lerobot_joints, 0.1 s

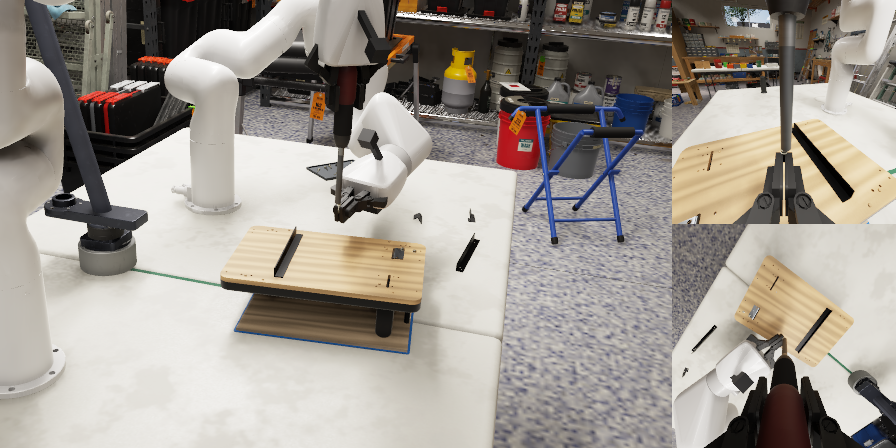R joints 9 7 38 89 -4 85 97, 422 23 360, 0 1 -100, -76 -64 -1, 33. L joints 118 -63 -104 134 28 41 -120, 428 48 160, -26 -95 -19, -96 27 0, 2. Camera 670 -1010 610, -22 89 -40, 96 26 5
{"right_j1.pos": 9.3, "right_j2.pos": 6.8, "right_j3.pos": 37.6, "right_j4.pos": 88.8, "right_j5.pos": -3.8, "right_j6.pos": 85.4, "right_j7.pos": 96.9, "right_grip.pos": 38, "left_j1.pos": 117.8, "left_j2.pos": -62.9, "left_j3.pos": -103.8, "left_j4.pos": 133.8, "left_j5.pos": 28.2, "left_j6.pos": 41.3, "left_j7.pos": -120.0, "left_grip.pos": 2}

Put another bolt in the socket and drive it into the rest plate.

{"right_j1.pos": 9.4, "right_j2.pos": 6.9, "right_j3.pos": 37.7, "right_j4.pos": 88.5, "right_j5.pos": -3.8, "right_j6.pos": 85.6, "right_j7.pos": 96.9, "right_grip.pos": 0, "left_j1.pos": 117.7, "left_j2.pos": -63.0, "left_j3.pos": -103.7, "left_j4.pos": 133.8, "left_j5.pos": 28.2, "left_j6.pos": 41.3, "left_j7.pos": -120.0, "left_grip.pos": 0}
